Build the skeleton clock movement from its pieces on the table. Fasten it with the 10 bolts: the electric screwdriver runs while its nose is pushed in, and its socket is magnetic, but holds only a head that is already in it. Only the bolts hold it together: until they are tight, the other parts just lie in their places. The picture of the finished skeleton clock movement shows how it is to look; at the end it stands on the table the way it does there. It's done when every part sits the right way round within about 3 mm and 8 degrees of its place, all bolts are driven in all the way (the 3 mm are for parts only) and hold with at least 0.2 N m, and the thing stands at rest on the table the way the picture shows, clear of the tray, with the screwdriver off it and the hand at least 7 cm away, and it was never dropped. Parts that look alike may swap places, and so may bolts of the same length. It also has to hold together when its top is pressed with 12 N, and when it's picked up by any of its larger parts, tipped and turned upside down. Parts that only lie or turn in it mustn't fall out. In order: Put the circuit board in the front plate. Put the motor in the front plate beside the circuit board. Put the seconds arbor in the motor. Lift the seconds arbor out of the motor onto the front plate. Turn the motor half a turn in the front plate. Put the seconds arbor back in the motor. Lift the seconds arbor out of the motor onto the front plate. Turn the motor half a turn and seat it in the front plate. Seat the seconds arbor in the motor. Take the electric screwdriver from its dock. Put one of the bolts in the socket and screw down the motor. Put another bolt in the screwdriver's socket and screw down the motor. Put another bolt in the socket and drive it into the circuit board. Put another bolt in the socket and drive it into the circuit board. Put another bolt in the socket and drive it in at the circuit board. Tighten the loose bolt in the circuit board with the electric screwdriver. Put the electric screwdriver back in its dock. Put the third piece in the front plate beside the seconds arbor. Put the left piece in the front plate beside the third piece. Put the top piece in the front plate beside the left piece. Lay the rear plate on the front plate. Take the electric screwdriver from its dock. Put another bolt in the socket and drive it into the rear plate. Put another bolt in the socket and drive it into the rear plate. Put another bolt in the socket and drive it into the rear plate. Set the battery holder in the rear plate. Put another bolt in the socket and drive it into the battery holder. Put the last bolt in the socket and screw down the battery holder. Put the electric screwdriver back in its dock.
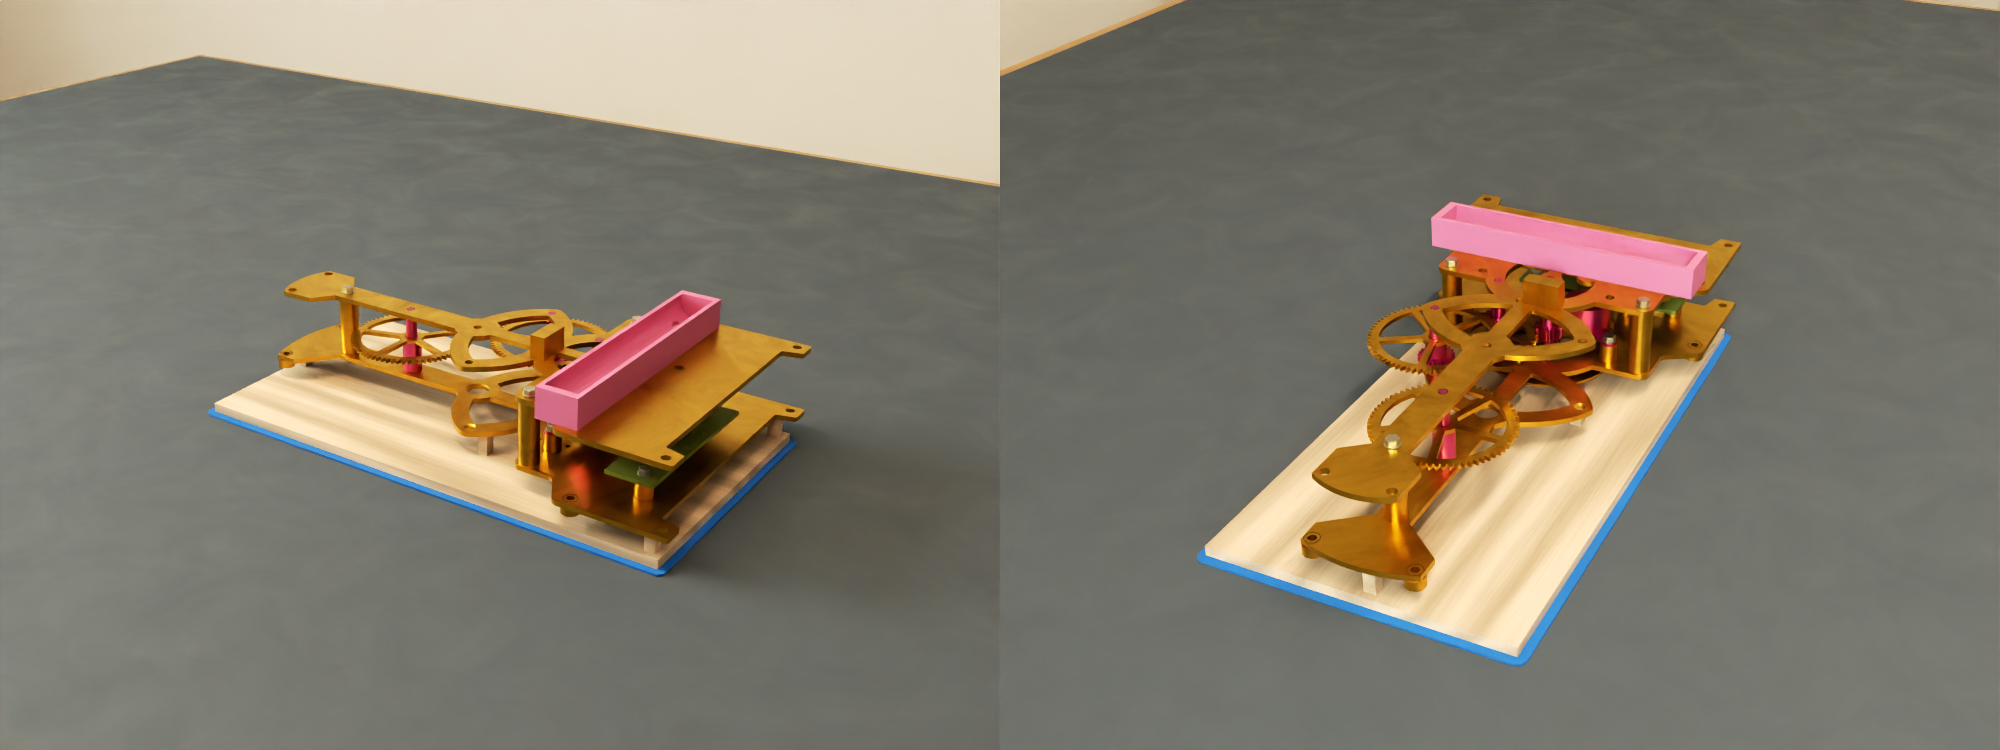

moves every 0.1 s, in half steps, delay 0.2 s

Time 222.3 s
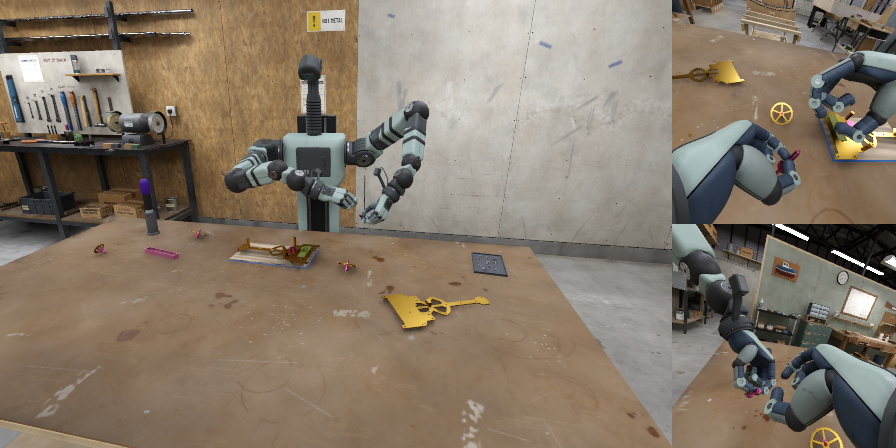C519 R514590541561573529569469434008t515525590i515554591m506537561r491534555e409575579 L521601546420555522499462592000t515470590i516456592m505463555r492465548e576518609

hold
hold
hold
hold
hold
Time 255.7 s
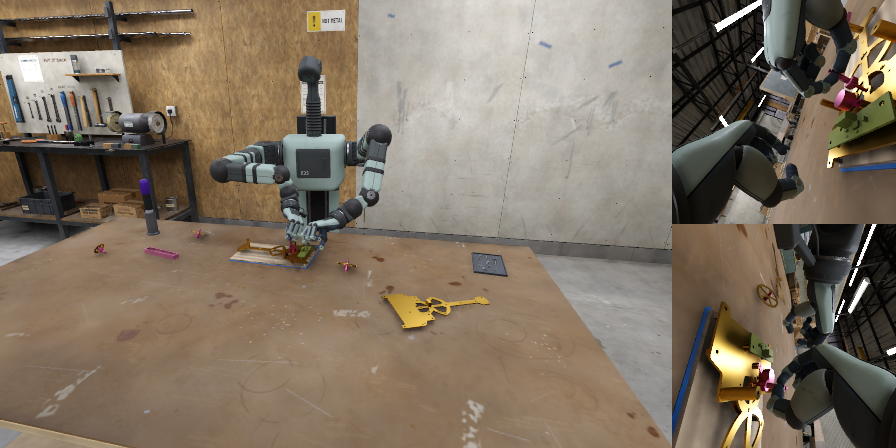C519 R462616531473583452556474422000t515529591i516543592m506537556r491535550e396565581 L480612510472578444577553536008t515475591i515446592m505464562r492466555e538535578

R497500503
hold
R501502504
hold
R503500503
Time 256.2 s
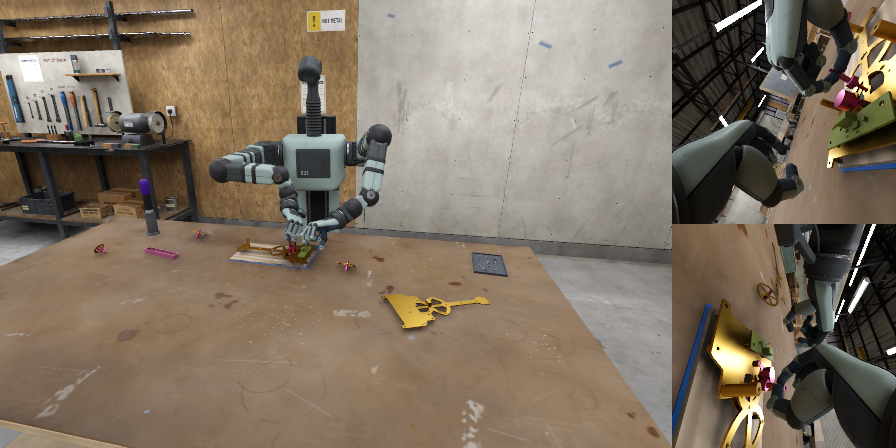C519 R461617531473583452556474422000t515529591i516543592m506537556r491535550e395565581 L480612510472578444577553536008t515475591i515446592m505464562r492466555e538535578

hold
hold
hold
hold
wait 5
R501500501499500501500
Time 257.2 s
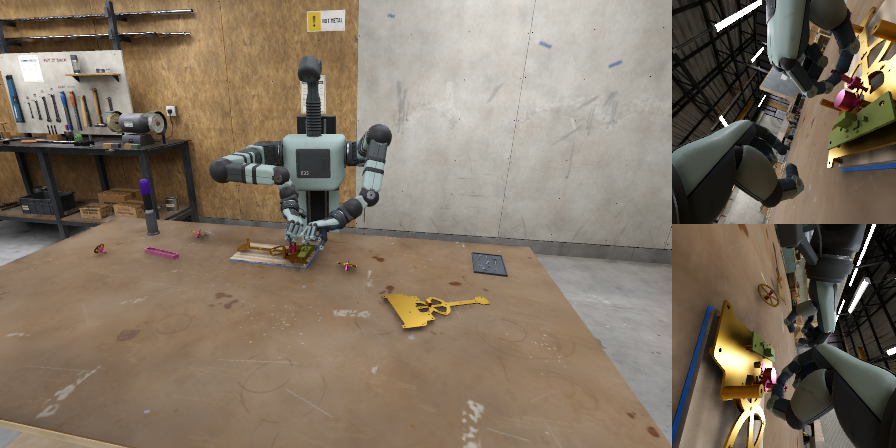C519 R462617531473583452556474422000t515529591i516543592m506537556r491535550e396565581 L480612510472578444577553536008t515475591i515446592m505464562r492466555e538535578

R501500501500500503500
R503500503501500504500
R504498501501500504500
R501498501500502506500
R501498501i500497497
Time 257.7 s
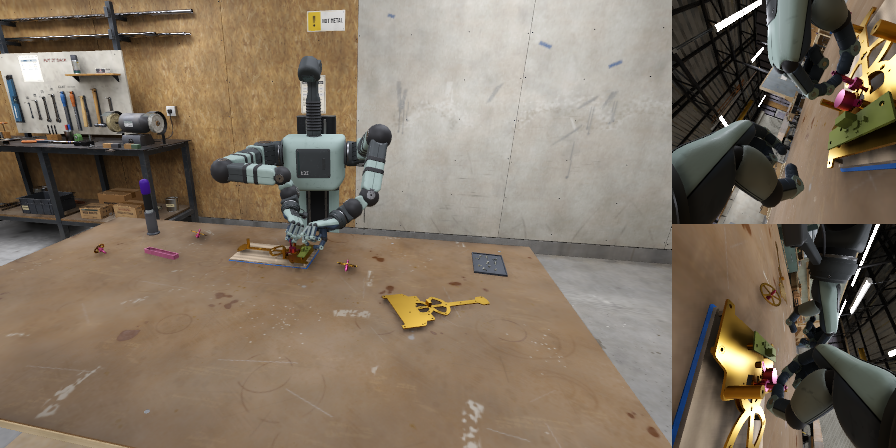C519 R462617531470583453557476422000t515529591i516543592m506537556r491535550e397565581 L480612510472578444577553536008t515475591i515446592m505464562r492466555e538535578

R501500501501500504500
R501500501501500504500
R501498501499500504500
R501498501500500503500
Rt500503499
